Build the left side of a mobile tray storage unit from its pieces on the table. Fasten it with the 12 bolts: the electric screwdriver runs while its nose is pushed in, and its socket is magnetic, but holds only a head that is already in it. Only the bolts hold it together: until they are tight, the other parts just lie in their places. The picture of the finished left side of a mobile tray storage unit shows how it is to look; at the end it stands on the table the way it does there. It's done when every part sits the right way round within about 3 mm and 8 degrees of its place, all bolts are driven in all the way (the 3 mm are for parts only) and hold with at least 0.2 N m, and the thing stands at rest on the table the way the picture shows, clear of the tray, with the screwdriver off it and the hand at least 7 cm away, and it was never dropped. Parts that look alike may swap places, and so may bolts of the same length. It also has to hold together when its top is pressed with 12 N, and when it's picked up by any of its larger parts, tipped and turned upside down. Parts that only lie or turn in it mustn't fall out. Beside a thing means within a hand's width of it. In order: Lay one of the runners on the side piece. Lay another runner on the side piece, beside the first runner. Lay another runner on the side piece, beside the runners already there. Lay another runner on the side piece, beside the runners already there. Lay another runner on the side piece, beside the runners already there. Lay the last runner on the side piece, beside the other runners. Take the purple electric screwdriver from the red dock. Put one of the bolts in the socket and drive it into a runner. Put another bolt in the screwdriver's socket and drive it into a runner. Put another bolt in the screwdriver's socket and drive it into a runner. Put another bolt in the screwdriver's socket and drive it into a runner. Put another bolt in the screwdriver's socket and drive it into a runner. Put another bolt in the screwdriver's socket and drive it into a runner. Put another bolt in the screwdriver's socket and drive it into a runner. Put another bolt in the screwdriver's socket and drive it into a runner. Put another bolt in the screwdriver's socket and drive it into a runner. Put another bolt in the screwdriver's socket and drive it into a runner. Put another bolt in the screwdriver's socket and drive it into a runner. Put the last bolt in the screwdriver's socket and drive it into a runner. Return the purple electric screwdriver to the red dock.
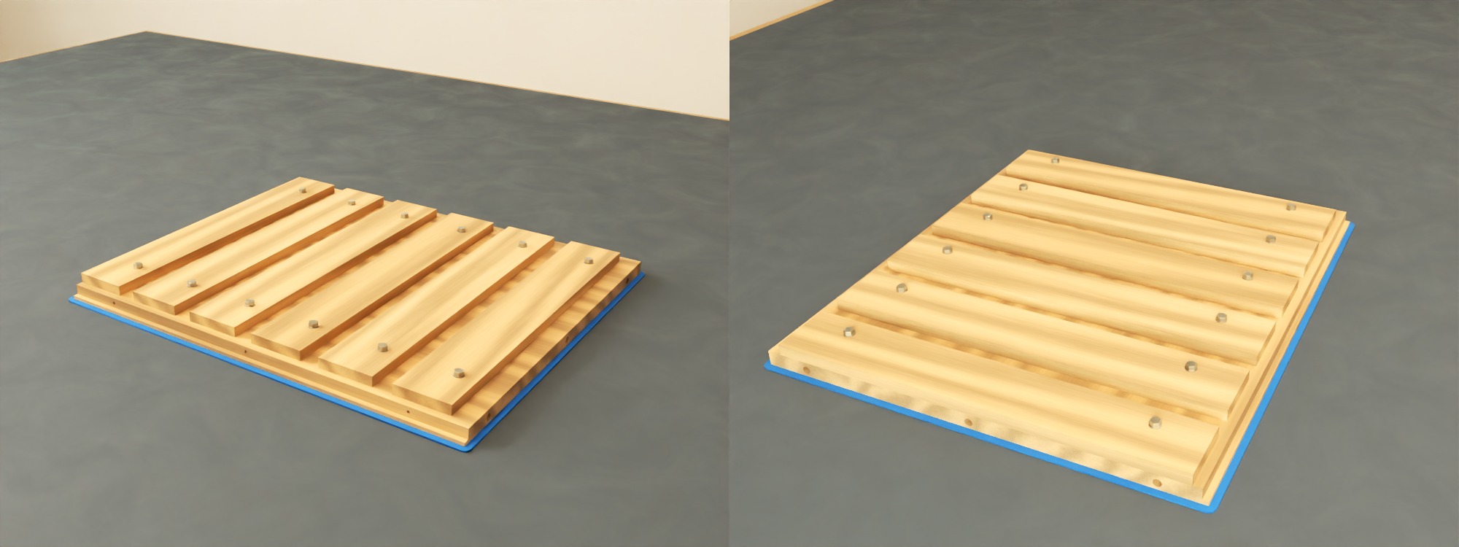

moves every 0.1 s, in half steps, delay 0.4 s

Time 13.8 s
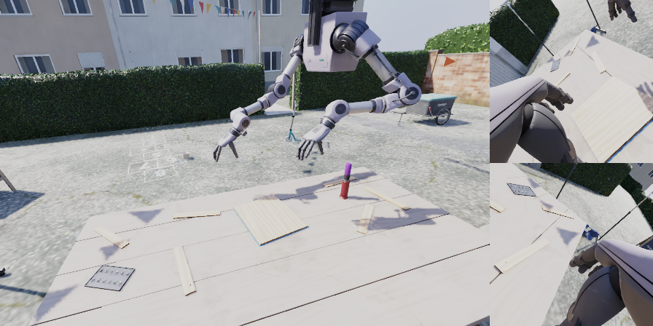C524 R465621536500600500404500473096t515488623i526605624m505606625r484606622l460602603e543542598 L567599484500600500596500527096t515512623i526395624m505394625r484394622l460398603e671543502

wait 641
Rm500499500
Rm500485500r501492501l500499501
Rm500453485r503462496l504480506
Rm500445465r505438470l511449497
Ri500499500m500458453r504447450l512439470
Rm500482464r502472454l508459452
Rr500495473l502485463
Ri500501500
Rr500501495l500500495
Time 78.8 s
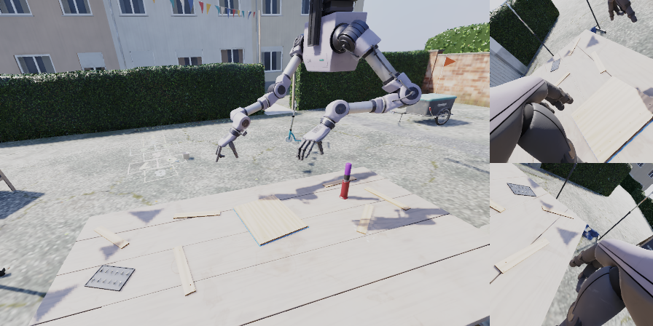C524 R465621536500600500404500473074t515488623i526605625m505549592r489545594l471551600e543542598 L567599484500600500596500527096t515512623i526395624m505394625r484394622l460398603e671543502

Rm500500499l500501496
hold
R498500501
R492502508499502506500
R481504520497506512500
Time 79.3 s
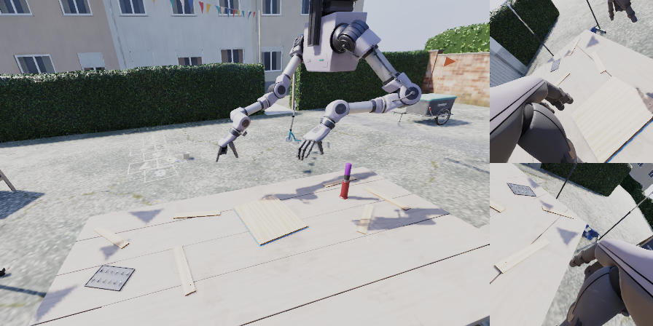C524 R465621536500600500404500473072t515488623i526605624m505544575r489540566l473537561e543542598 L567599484500600500596500527096t515512623i526395624m505394625r484394622l460398603e671543502

R469508536497508520500
R455506549495508530500
R450504560491508537500
R450498568490506543500
R449488574488502551500
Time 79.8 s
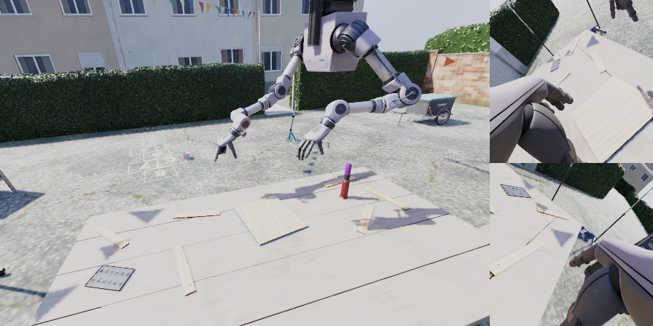C524 R461622540492600499403492476072t515488623i526605625m505544574r489540566l473537559e544544600 L567599484500600500596500527096t515512623i526395624m505394625r484394622l460398603e671543502

R455476573485494554500
R466462564485482554500
R479446553485470552500
R491432537484460548500e528528552
R502428525489450538500
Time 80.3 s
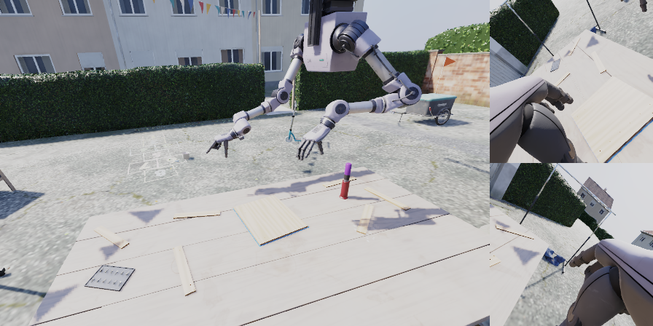C524 R447620557454588490414453481072t515488623i526605625m505544574r489540566l473537559e551554611 L567599484500600500596500527096t515512623i526395624m505394625r484394622l460398603e671543502

R515430514493442527500
R524440512503440513500
R531458518513444499500
R534476529522450487500
R536492548530458478500
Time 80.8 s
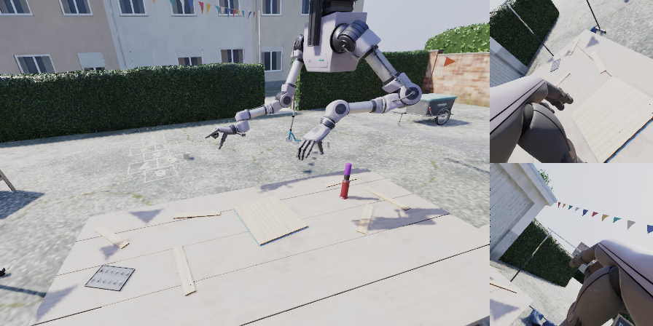C524 R446601565437564456451423459072t515488623i526605625m505544574r489540566l473537559e558560623 L567599484500600500596500527096t515512623i526395624m505394625r484394622l460398603e671543501

R533504566538468470500
R528508579542480465500
R524506588542492465500
R522502596543502465500
R518500593541510469500
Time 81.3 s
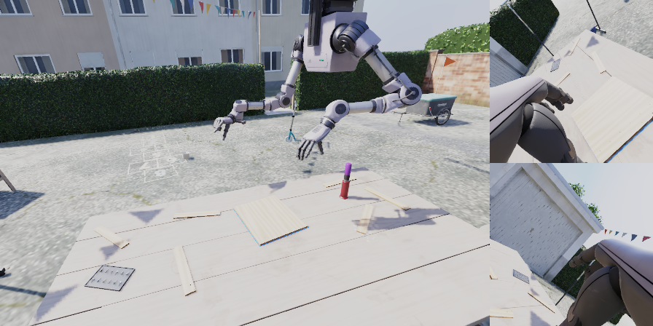C524 R455598575464581453462441429072t515488623i526605625m505544574r489540566l473537559e557561632 L567599484500600500596500527096t515512623i526395624m505394625r484394622l460398603e671543501

R514494586538516472500
R511492575532518477500
R508490560525516483500
R504490542517512490500
R504494526512508493500
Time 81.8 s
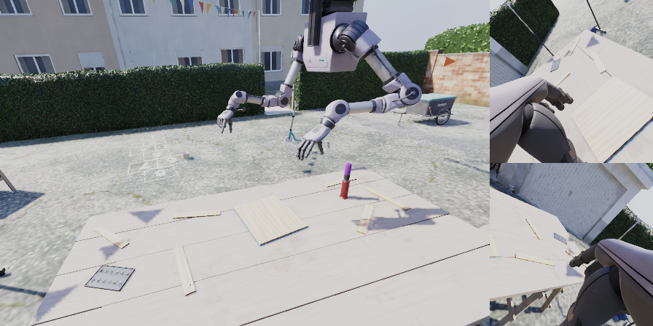C524 R463599602493599488446486417072t515488623i526605625m505544574r489540566l473537559e557561638 L567599484500600500596500527096t515512623i526395624m505394625r484394622l460398603e671543501

R502496511
hold
hold
hold
hold
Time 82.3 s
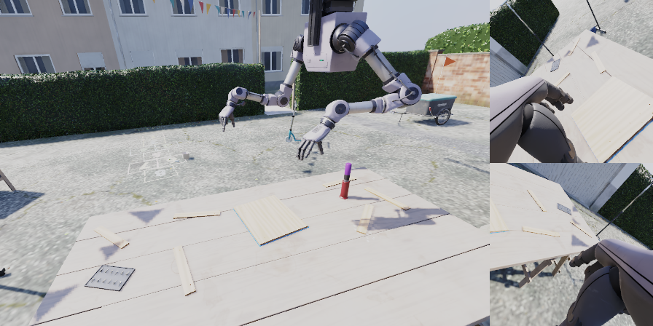C524 R464598610500600500439500421072t515488623i526605625m505544574r489540566l473537559e556561640 L567599484500600500596500527096t515512623i526395624m505394625r484394622l460398603e671543501

B501500502
B507501512
B517503529
B528505547
B534507558
B537508564
B535507560
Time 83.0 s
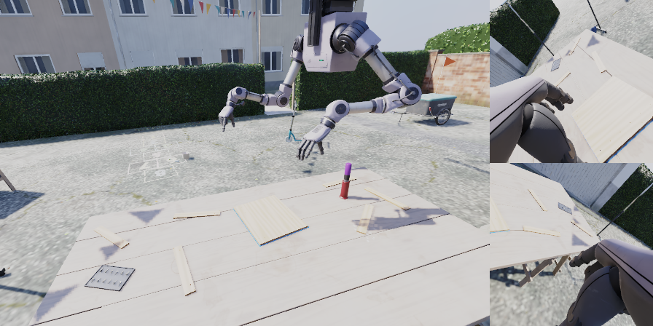C524 R461598604500600500442500419072t515488623i526605625m505544574r489540566l473537559e551560636 L568600481500600500595500530096t515512623i526395624m505394625r484394622l460398603e671543503

B529505550
B519503532
B509502515
B507500513
B515498527
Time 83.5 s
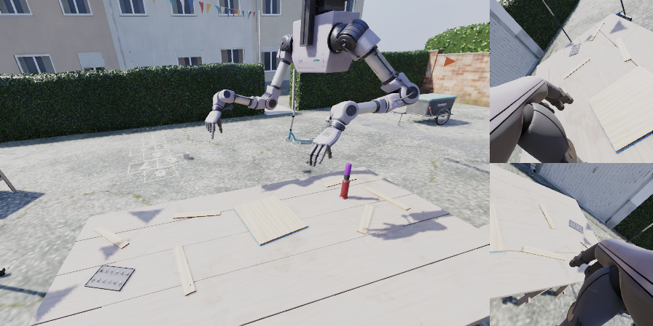C524 R446598566500600500458500409072t515488623i526605625m505544574r489540566l473537559e527560613 L574599466499600500588500548096t515512623i526395624m505394625r484394622l460398603e672543507

B527497546
B535497559
B537497563
B535498560
B529498549
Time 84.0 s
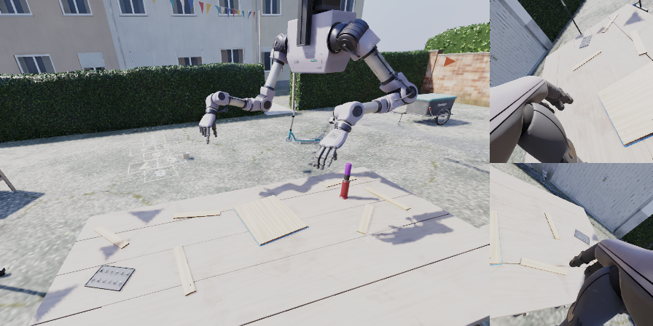C524 R440598545500600500469500405072t515488623i526605625m505544574r489540566l473537559e517560603 L579599460500600500582500557096t515512623i526395624m505394625r484394622l460398603e671543511

B519498532
B508499514
hold
hold
hold
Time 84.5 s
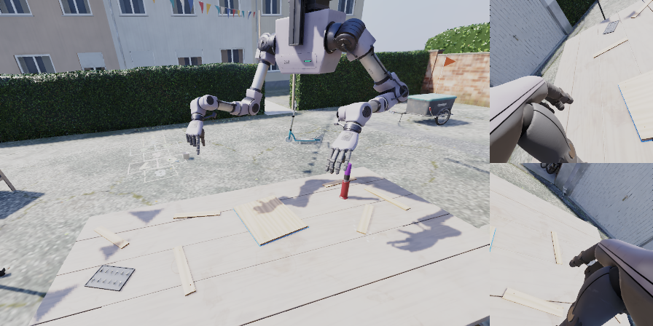C524 R434598510500600500487500401072t515488623i526605625m505544574r489540566l473537559e499560580 L586599451500600500570500571096t515512623i526395624m505394625r484394622l460398603e667543519

hold
hold
hold
hold
hold
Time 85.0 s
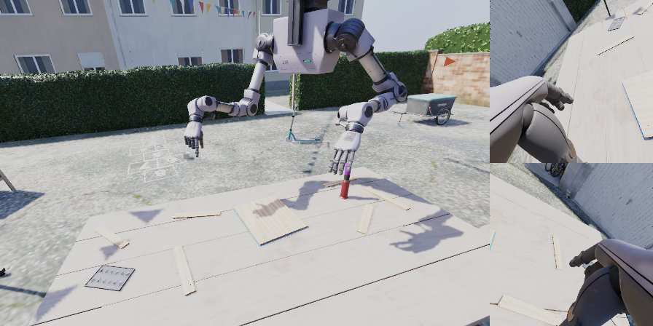C524 R434598508500600500488500401072t515488623i526605625m505544574r489540566l473537559e498560580 L587599451500600500569500572096t515512623i526395624m505394625r484394622l460398603e667543519

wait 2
R500502500 L500502500
R500506500 L500506500
R500514500e500516500 L500514500e500514500
R500524500e500528500 L500524500e503526497
R500532500e500536500 L500532500e503534497
R500538500e500540500 L500538500e500540498
R500546500e500548500 L500546500e500546498
R500554500e500556500 L500554500e502554499
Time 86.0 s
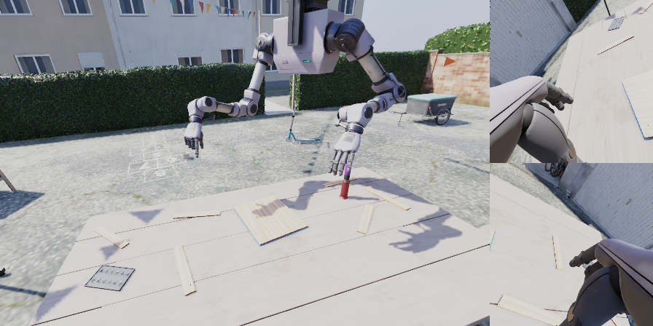C524 R434600508500600500488500401072t515488623i526605625m505544574r489540566l473537559e498563580 L587602451500600500569500572096t515512623i526395624m505394625r484394622l460398603e667546520

R500560500e500564500 L500560500e502562499
R500568500e500574500 L500568500e502572499
R502574500e498584500 L500572500e505580495
R500574500e496596499 L500574502e510588492
R500578500e494608499 L500578502e515596489
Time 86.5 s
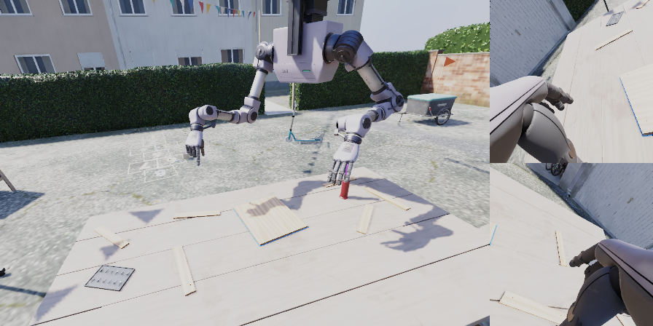C524 R434612508500600500488500401072t515488623i526605625m505544574r489540566l473537559e498575580 L587613451500600500569500572096t515512623i526395624m505394625r484394622l460398603e666558520

R500580500e494622499 L500582502e522606485
R500580500e492634498 L500582502e528614480
R498580500e490646498 L497580503e534622478
R498578500e488658499 L499578504e541628475
R499574498e488668499 L499576504e548632471
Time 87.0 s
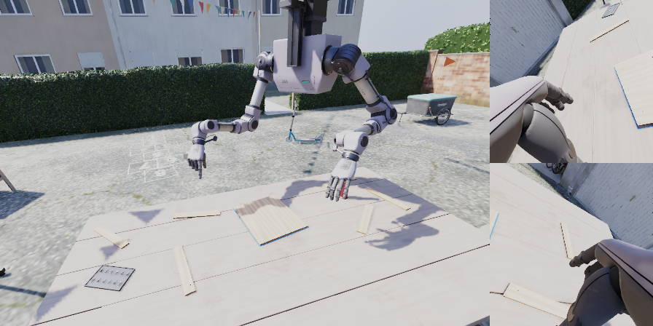C524 R434631508500600500488500401072t515488623i526605625m505544574r489540566l473537559e500588580 L587633451500600501570499572096t515512623i526395624m505394625r484394622l460398603e663573522

R499570498e486674499 L499572504e553636468
R498566500e486682499 L497568503e558640465
R496560499e484684500 L497560503e562640464
R499554498e484686500 L497554505e567638463
R499548498e484684500 L499550506e569636461
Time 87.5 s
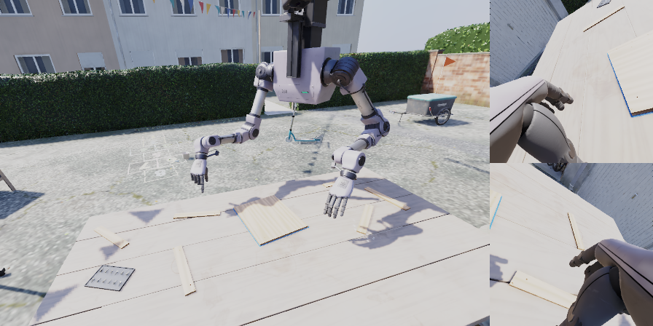C524 R435652508500600499487499401072t515488623i526605625m505544574r489540566l473537559e500601580 L587653451499600502570499571096t515512623i526395624m505394625r484394622l460398603e659588524

R499538498e484678500 L499540506e571628462
R496532499e482668500 L499532504e569620461
R496522499e482654500 L497522503e567608461
R497514497e484638498 L497514503e563594462
Re484620498 Le558578465
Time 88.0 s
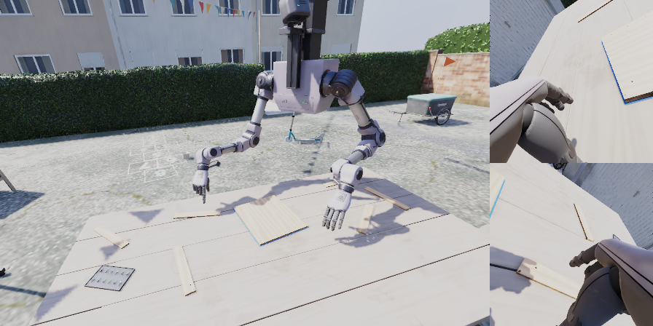C524 R435666508499600499487499401072t515488623i526605625m505544574r489540566l473537559e500613580 L587668451499600502570499571096t515512623i526395624m505394625r484394622l460398603e659601524

Re486600499 Le551564469
Re486580499 L499502504e542550473
Re488562497 Le532540479
Re492540498 Le520526484
hold
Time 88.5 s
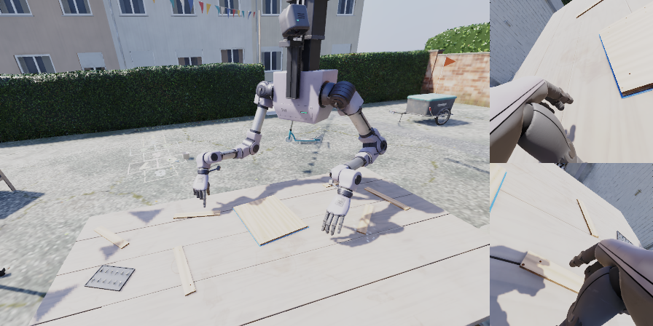C524 R434670508500600500487500401072t515488623i526605625m505544574r489540566l473537559e500625580 L587671451499600501570500572096t515512623i526395624m505394625r484394622l460398603e663610522

hold
hold
hold
hold
R499504496t500503501i500497501
